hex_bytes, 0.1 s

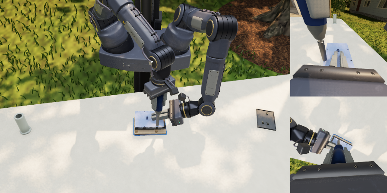R 55 741 724, 0 100 1, -83 0 -56, 33. L 44 858 766, -94 35 5, 6 1 100, 7. Base. Camera 920, 0 69 72, 100 0 0

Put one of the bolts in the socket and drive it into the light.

800800800800800800FFF800800800800800800EBA800800800
